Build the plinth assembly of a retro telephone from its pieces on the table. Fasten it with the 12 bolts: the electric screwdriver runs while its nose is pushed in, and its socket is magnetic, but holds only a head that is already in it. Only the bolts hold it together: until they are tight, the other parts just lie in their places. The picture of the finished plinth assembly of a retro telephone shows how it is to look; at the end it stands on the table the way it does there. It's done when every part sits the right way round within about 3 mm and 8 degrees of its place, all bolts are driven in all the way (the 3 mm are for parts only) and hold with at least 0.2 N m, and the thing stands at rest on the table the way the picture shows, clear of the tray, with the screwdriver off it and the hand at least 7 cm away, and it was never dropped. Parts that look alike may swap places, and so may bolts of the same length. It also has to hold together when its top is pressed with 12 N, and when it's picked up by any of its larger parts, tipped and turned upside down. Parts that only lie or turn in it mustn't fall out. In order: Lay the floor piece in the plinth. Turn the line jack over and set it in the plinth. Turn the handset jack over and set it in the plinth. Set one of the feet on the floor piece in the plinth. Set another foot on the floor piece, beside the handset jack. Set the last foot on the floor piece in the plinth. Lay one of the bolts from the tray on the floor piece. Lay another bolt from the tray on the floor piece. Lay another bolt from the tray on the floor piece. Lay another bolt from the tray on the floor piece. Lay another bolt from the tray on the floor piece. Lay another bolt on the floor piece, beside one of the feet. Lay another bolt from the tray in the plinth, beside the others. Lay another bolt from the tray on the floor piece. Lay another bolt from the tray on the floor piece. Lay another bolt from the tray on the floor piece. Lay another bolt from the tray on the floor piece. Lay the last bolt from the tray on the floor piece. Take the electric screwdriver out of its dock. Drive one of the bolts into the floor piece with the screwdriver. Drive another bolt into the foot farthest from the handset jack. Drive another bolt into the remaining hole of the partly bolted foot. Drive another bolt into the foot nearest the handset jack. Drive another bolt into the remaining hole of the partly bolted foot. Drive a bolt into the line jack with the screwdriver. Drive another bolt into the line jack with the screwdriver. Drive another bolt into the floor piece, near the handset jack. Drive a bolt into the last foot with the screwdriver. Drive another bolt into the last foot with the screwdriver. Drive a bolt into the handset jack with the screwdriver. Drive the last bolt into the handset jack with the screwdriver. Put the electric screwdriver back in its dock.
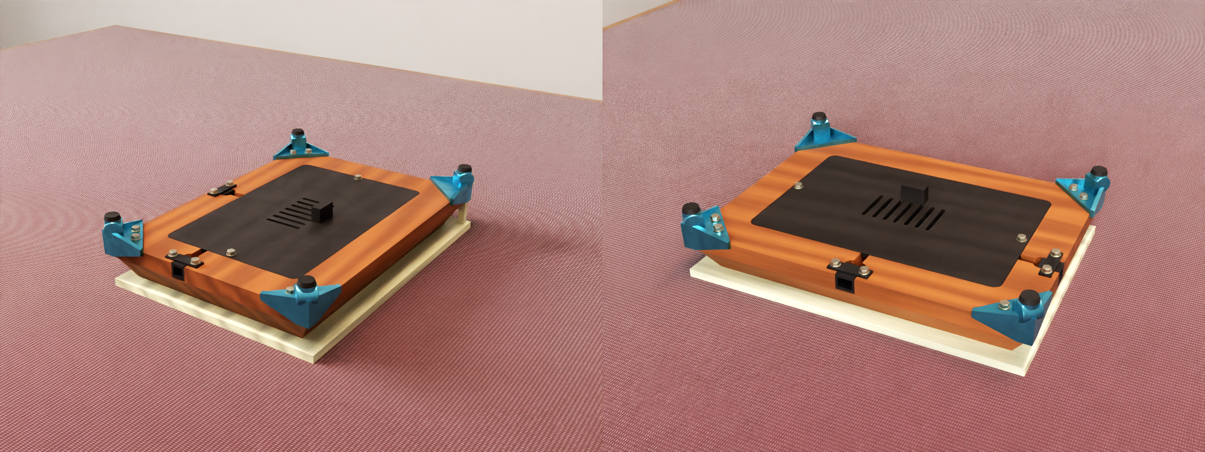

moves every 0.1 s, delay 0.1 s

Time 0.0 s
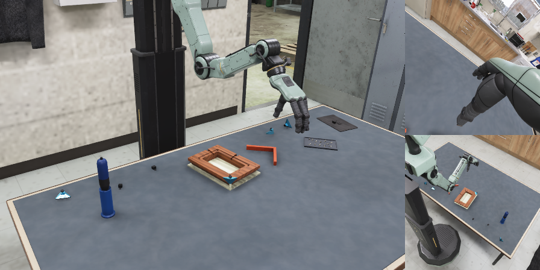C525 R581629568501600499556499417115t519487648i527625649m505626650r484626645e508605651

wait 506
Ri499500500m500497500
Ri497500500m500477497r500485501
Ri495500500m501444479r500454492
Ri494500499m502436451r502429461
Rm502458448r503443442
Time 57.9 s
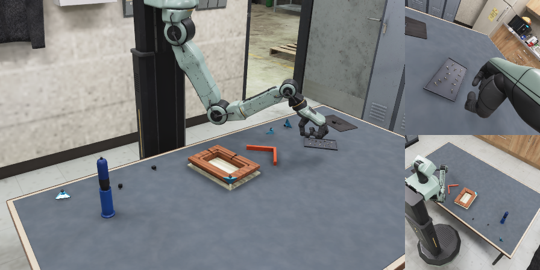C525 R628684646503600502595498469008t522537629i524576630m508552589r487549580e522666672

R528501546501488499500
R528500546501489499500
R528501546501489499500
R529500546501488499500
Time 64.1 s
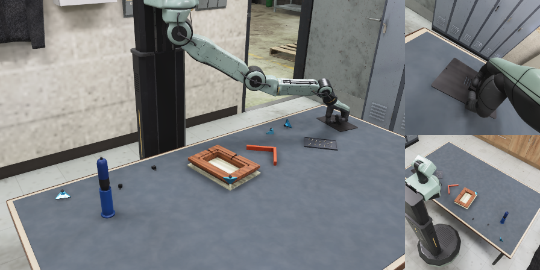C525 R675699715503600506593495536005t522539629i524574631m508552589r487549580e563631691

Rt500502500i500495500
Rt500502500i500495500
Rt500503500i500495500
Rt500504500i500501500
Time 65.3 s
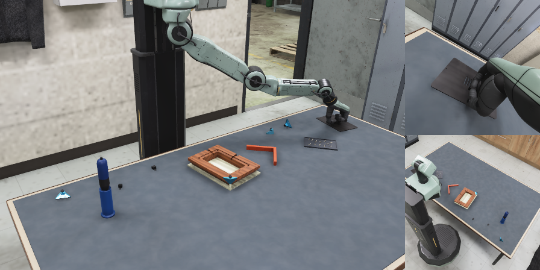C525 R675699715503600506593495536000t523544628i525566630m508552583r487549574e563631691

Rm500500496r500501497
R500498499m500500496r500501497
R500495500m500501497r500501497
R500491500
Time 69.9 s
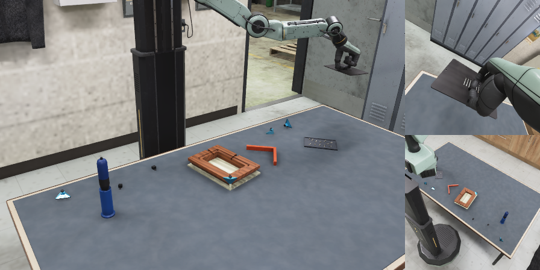C525 R673627714503600506593495537000t522543628i525566631m508554575r487552568e561569691

R466511474500498500500
R461511470500498500500
R459512469500498501500
R459514468499498502500
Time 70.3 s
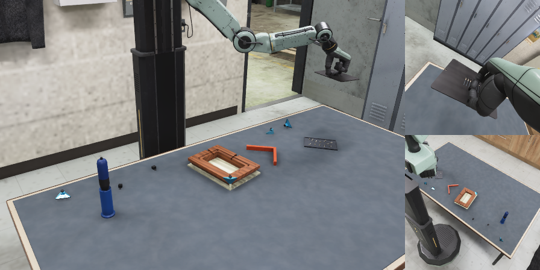C525 R658632702504600506592494539000t522543628i525566631m508554575r487552568e548585686

R460515467499497502500
R460515467500497501500
R460514468500497501500
R459514468
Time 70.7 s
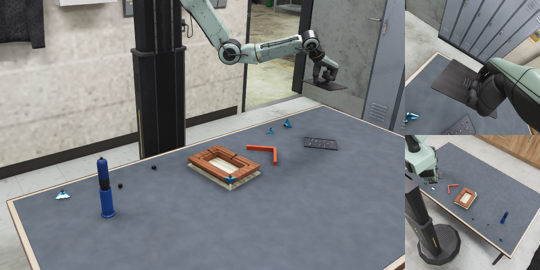C525 R640638688503600505590495543000t522543628i525566631m508554575r487552568e533597680

R458515467499498502500
R458515467499497502500
R459513467500497501500
R459512467500498501500
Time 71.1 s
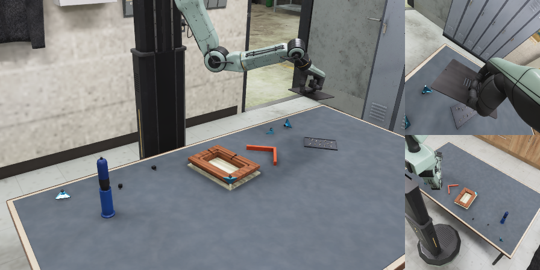C525 R622644674502600504589496546000t522543628i525566631m508554575r487552568e518604676

R458512467499498501500
R458511468499497502500
R460512467
R461513467500498501500
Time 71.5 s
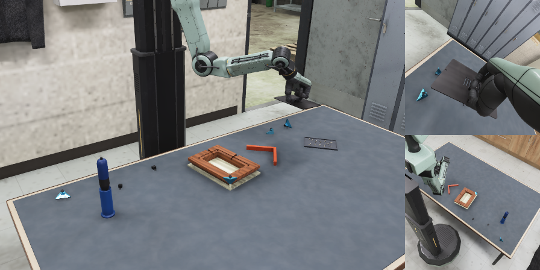C525 R604649660501600504587497549000t522543628i525566631m508554575r487552568e505609675

R461514467499497501500
R460514468499497501500
R459513469499498501500
R458514469499498502500t502506498
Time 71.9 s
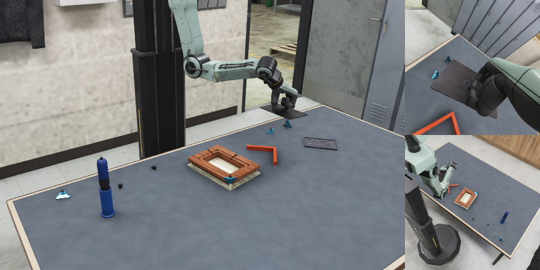C525 R586655646501600503585497552000t522543628i525566631m508554575r487552568e496611674

R458516468499497502500
R458517468
R459515467499498501500
R459513467499497501500
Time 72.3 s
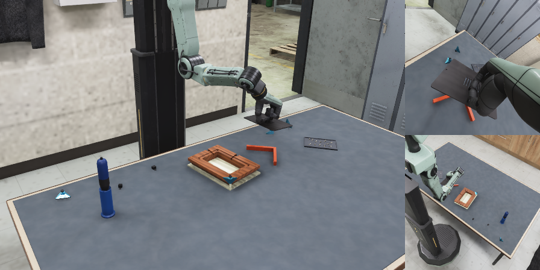C525 R568662632501600502584498555000t523543628i525566631m508554575r487552568e490612673

R459513468499497501500
R459514468499498502500
R460515467499498502500
R461514466499497501500
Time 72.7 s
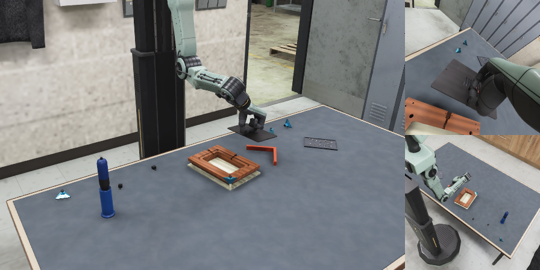C525 R550668618500600501581499558000t523543628i525566631m508554575r487552568e487612670

R460513467
R459512467499498502500
R459512467499497502500
R463512469
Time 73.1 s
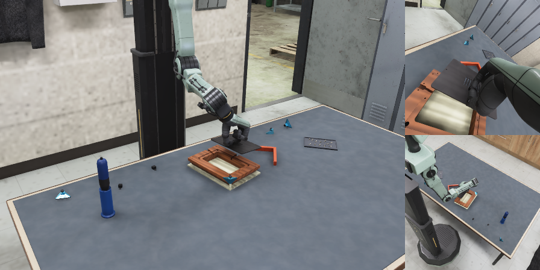C525 R532674604500600501579500561000t523543628i525566631m508554575r487552568e485610662

R470510475499498501500
R479506483
R490503492
hold
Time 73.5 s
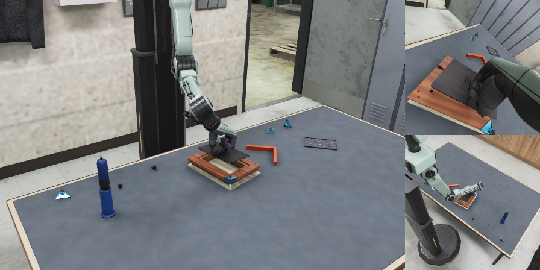C525 R520678594500600500578500563000t523543628i525566631m508554575r487552568e484608654

hold
R500499500t501506497
R500499500500500501500
R500500500
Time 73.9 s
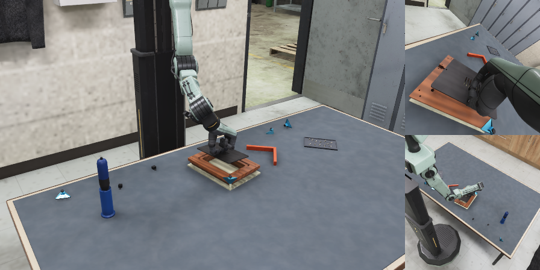C525 R520678594499600500578501563000t523543628i525566631m508554575r487552568e484608653

hold
hold
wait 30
R501506499501500499500
R502513499502499498500
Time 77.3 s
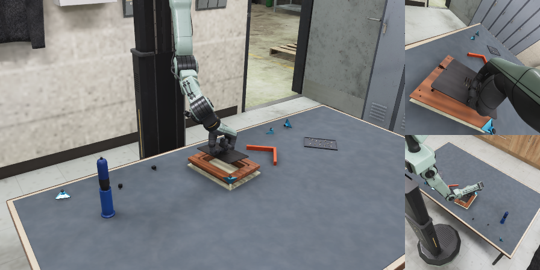C525 R520678594498600500578502563000t523543628i525566631m508554575r487552568e484608653

R503515498
R503514498501499499500
R501512500501499499500
R500509500
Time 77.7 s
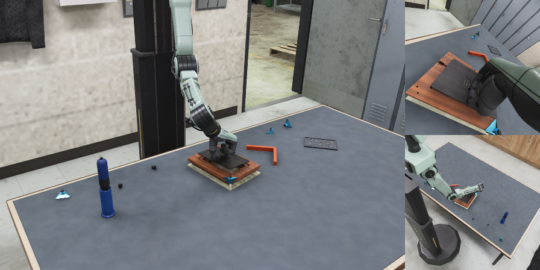C525 R521684594500600502577498564000t523543628i525566631m508554575r487552568e485606649

R499507500
R499505501
R499503501
R498501502
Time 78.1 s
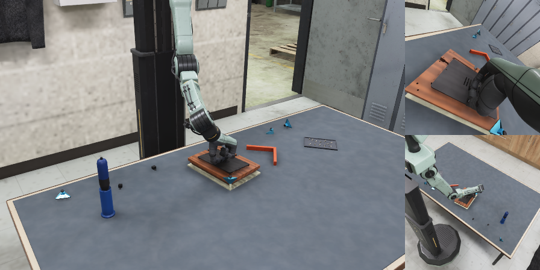C525 R521687594501600503577498564000t523543628i525566631m508554575r487552568e485606648

R498500503
R498500503
R499500502501500501500
R499501501
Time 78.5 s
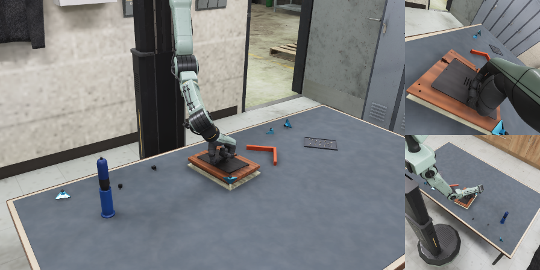C525 R521688594501600502577498564000t523543628i525566631m508554575r487552568e484606649

R500502500502500502500
R500502501502500502500
R501502502
R502501503501500500500
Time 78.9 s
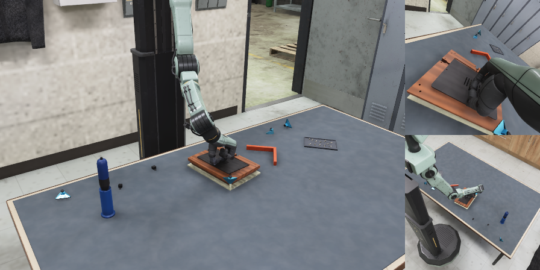C525 R521688595498600505577498564000t523543628i525565631m508554575r487552568e485605647

R503500504
R503500504501500499500
R502501503
R501502501501500498500
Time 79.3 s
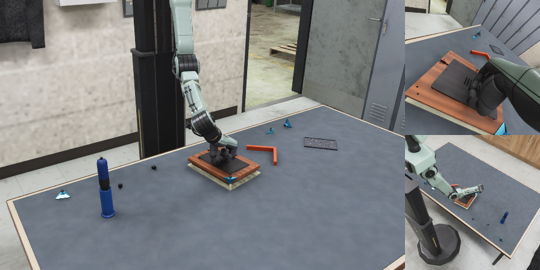C525 R522689596499600506577497564000t522543628i525565631m508554575r487552568e486605647

R500502501502500498500
R500502501502500498500
R500502501502500498500
R499501500
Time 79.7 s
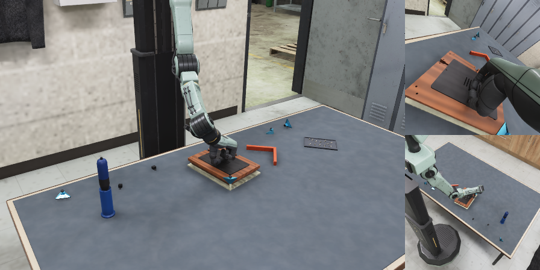C525 R522690596501600509577493564000t523543628i525565630m508554575r487552568e485604645

R499500501501500499500
R500500501
hold
hold
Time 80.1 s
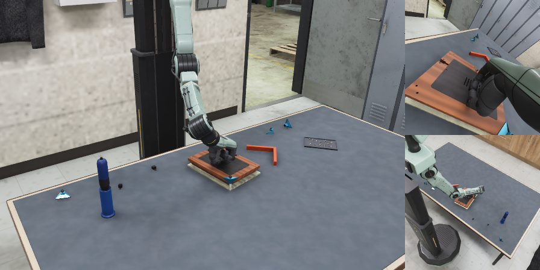C525 R522690596503599510577491564000t523543628i525565630m508554575r487552568e485603643

hold
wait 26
R500498501
R500495501
R500492500499500500500
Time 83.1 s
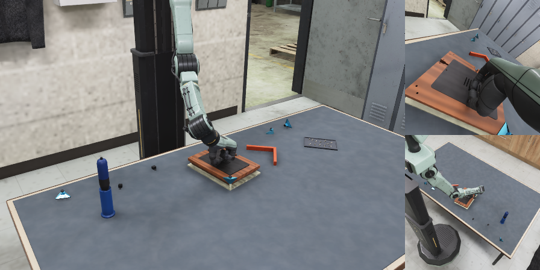C525 R522689596503599510577491564000t523543628i525565630m508554575r487552568e485604644

R500488497497500501500
R499487495495500502500
R499488495495500502500
R499491496496500501500
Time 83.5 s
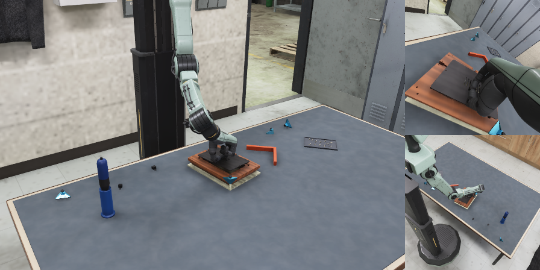C525 R521684594501600505577496564000t523543628i525565631m508554575r487552568e485605647

hold
hold
hold
R500499500
hold
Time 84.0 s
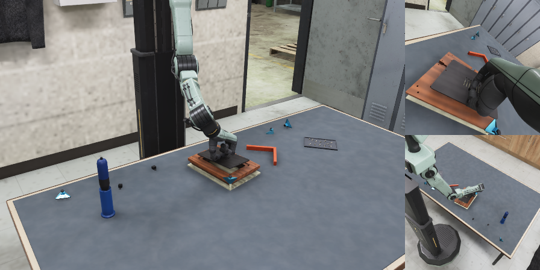C525 R521683593501600503577498564000t523543628i525565631m508554575r487552568e485606649

hold
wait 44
R500500500
R500503501501500499500
R501507501502501498500
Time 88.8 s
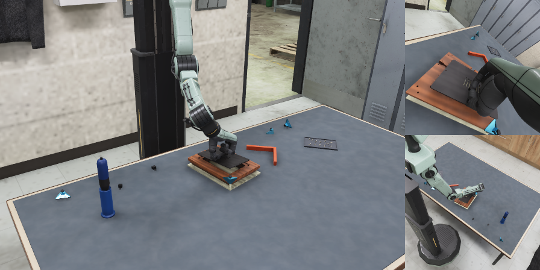C525 R521683593501600503577498564000t523543628i525565631m508554575r487552568e485606649

R501509501
R501509501501501499500
R500508501
R500506500500500500500
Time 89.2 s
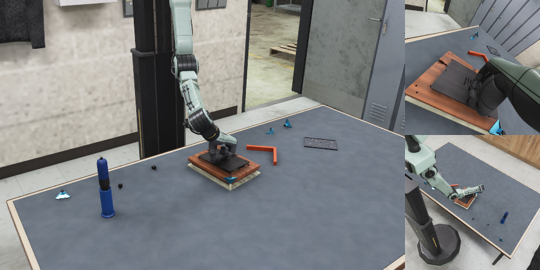C525 R522686594503600505578495563000t523543628i525565631m508554575r487552568e485605647

R499504501
R498501502
R497500503
R498500502
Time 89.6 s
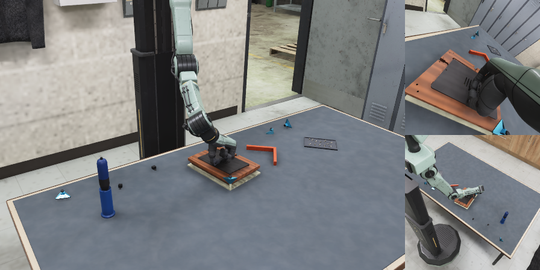C525 R521688594503600505578495563000t523543628i525565630m508554575r487552568e484605647

R499501502500500501500
R499502501501500502500
R499502501502500502500
R500502501502500501500
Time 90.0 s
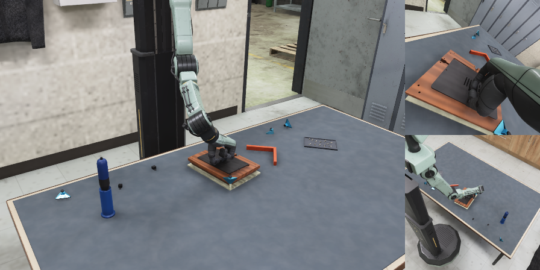C525 R521689595501600505578495563000t522543628i525565631m508554575r487552568e484605647

R501502502502500501500
R502501503
R502501504
R503501504500500499500
